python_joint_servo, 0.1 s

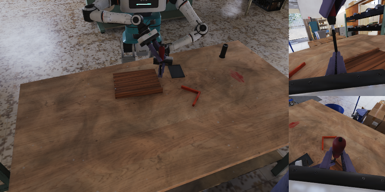R joints 92 22 -90 93 -113 50 -145, 595 69 1004, 51 51 -69, 70 -71 -1, 29. L joints 48 36 -92 104 -43 -59 -75, 582 70 868, 96 -26 -11, -27 -96 0, 3. Torso joints 343. Base. Camera 1592 -123 1693, -71 6 -70, 9 100 0
right.servo_j([1.604, 0.389, -1.566, 1.624, -1.965, 0.875, -2.525])
right.gripper.move(0.029)
left.servo_j([0.833, 0.636, -1.601, 1.823, -0.754, -1.023, -1.310])
left.gripper.move(0.003)
torso.move(0.343)
base.move(0.000, 0.000, 0.000)

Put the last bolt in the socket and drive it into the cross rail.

right.servo_j([1.596, 0.389, -1.571, 1.625, -1.978, 0.870, -2.519])
right.gripper.move(0.001)
left.servo_j([0.833, 0.636, -1.600, 1.825, -0.760, -1.024, -1.308])
left.gripper.move(0.005)
